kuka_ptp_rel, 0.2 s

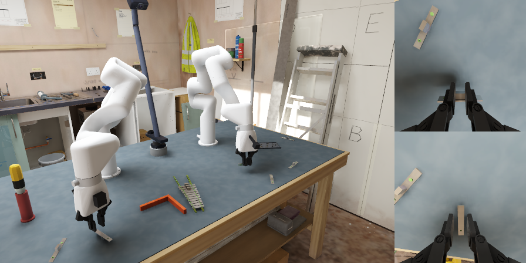R joints 39 39 -66 123 48 51 -72, 499 -524 60, 0 0 -100, -26 97 0, 24. L joints 68 13 -50 143 47 18 -42, 491 220 58, 22 -14 -96, -32 -95 6, 17. Camera 1304 -710 613, -75 58 -31, 61 79 -2

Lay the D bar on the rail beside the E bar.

L: PTP_REL {A1 -8.62, A2 -2.39, A3 9.00, A4 0.69, A5 12.21, A6 -0.84, A7 -24.53}
L: GRIP(8.6)
